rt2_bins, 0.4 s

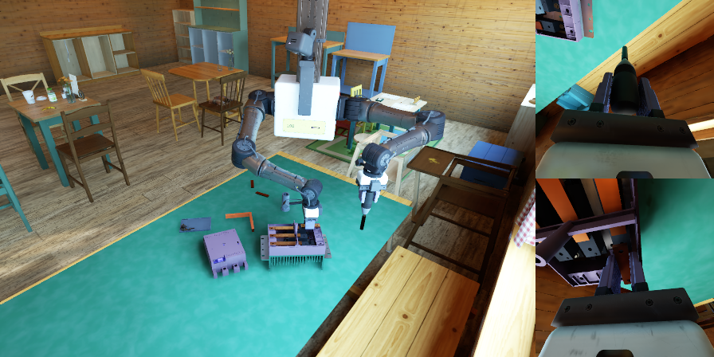R 500 78 151, 0 1 -100, -97 -22 0, 18. L 542 285 346, 0 0 -100, -23 97 0, 37. Base. Camera 1563 100 1024, -84 -16 -53, -19 98 0

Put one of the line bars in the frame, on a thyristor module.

0 128 127 127 128 128 128 254 128 128 128 128 128 128 254 128 128 128
